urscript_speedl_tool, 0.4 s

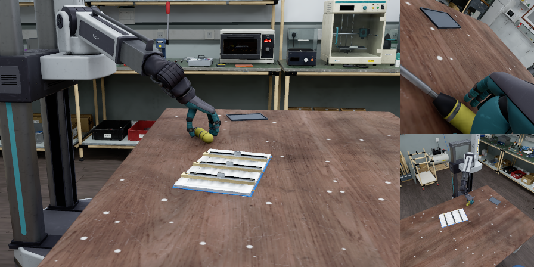R 6 383 1442, 0 100 0, 93 0 36, 56, tips 15 12 122, 21 83 123, 4 83 123, -13 84 120, -28 85 105. Base. Camera 1165, 0 26 97, 100 0 0

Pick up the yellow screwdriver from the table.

speedl(in_tool([0.000, 0.000, 0.001, 0.00, 0.00, 0.00]), a=5)
rq_move(120)
set_thumb([0.000, 0.009, 0.000])
set_index([0.000, -0.013, 0.000])
set_middle([-0.001, -0.012, 0.000])
set_ring([0.000, -0.013, 0.000])
set_little([0.000, 0.006, 0.000])
set_base([0.000, 0.000, 0.000])
